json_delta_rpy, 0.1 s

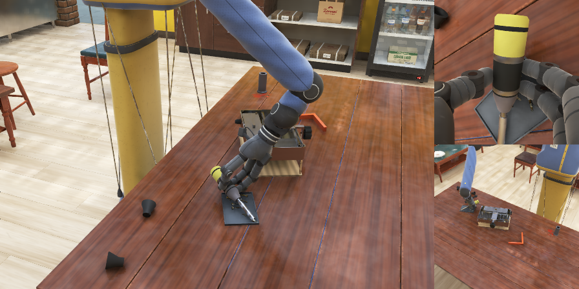R 554 -664 56, -50 -26 -83, 37 80 -47, 31, tips 0 -27 176, 15 27 178, -15 26 178. Base. Camera 870 -1639 757, -30 82 -48, 94 35 1

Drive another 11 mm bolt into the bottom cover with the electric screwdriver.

{"arm": {"position": {"x": -2.7, "y": -4.0, "z": -0.4}, "rotation": {"roll": 0.0, "pitch": 0.0, "yaw": 1.9}, "grip": 0.11}}
